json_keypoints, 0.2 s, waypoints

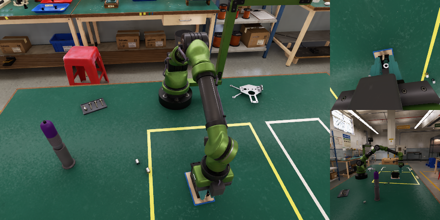R 541 20 94, 0 0 -100, 10 -99 0, 20. Camera 801 -128 683, -73 7 -68, 9 100 0
{"arm": {"points": [540.9, 20.2, 213.9, 538.7, 39.6, 93.9, 542.9, -0.1, 94.0]}}

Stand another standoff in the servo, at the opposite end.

{"arm": {"points": [540.8, 20.4, 234.8, 538.6, 39.7, 114.7, 542.8, -0.1, 114.9]}}
